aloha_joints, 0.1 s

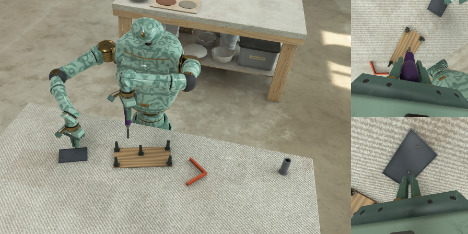R joints 84 44 -84 86 110 -100 -92, 553 -265 56, -1 2 -100, -26 -97 -1, 8. L joints 119 10 -89 77 -116 121 -29, 523 16 310, 0 -1 -100, -82 -57 0, 35. Torso joints 255. Base. Camera 1794 445 1441, -76 -12 -65, -21 98 7
[2.076, 0.182, -1.546, 1.340, -2.018, 2.112, -0.503, 0.32, 1.466, 0.773, -1.460, 1.509, 1.919, -1.751, -1.607, 0.08, 0.255, 0.000, 0.000, 0.000]

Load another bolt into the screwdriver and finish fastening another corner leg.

[2.078, 0.182, -1.546, 1.339, -2.018, 2.113, -0.504, 0.23, 1.433, 0.779, -1.415, 1.523, 1.903, -1.780, -1.966, 0.17, 0.255, 0.000, 0.000, 0.000]
